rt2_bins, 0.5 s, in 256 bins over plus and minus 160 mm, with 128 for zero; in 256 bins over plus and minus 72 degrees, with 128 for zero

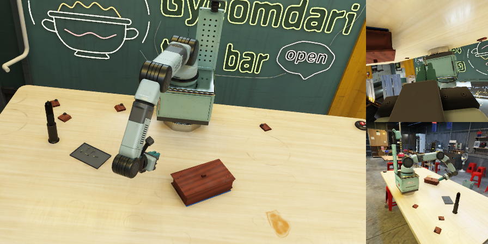R 411 -100 886, -79 38 -48, -43 -90 0, 6. Camera 1511 -35 1917, -79 2 -61, -4 99 9

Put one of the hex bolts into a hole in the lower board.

0 145 179 133 140 151 76 254
